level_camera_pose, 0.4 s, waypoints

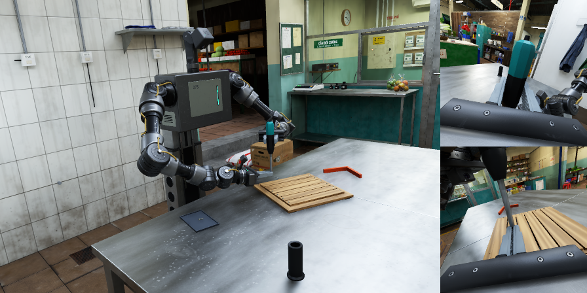R 180 492 1360, 94 10 32, 32 0 -95, 2. L 188 343 1355, -19 0 -98, -98 0 19, 32. Base. Camera 588, -2 25 97, 100 7 0
R545623590594510532532500405002 L547586589481500402402500519032 B500500500

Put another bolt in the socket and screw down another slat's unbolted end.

R545623590594510532532500405010 L547586589481500402402500519000
